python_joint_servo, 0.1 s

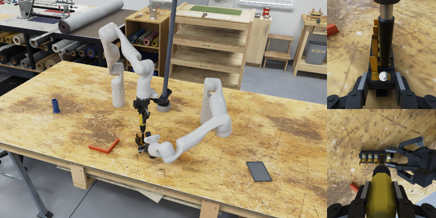R joints 23 39 -36 78 25 71 75, 453 19 203, 2 -3 -100, 69 72 -1, 31. L joints -16 93 -73 64 25 78 102, 481 41 24, -59 -61 -52, -72 69 0, 36. Camera 1671 512 1078, -81 -25 -53, -31 95 3
right.servo_j([0.401, 0.685, -0.621, 1.353, 0.433, 1.246, 1.315])
right.gripper.move(0.031)
left.servo_j([-0.282, 1.626, -1.279, 1.124, 0.439, 1.362, 1.785])
left.gripper.move(0.036)

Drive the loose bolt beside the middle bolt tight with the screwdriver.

right.servo_j([0.402, 0.690, -0.619, 1.361, 0.437, 1.234, 1.311])
right.gripper.move(0.000)
left.servo_j([-0.282, 1.631, -1.273, 1.128, 0.447, 1.353, 1.788])
left.gripper.move(0.027)
